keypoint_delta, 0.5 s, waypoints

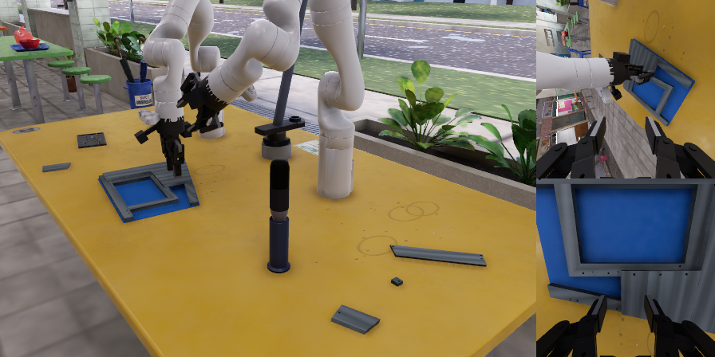R -263 469 1193, 0 100 0, -50 0 87, 51. L -183 280 1042, -61 57 55, 41 82 -39, 54. Camera 536, 0 39 92, 100 0 0

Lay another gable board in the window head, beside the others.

R497487501499500503503500496 L493499499506506496506509502
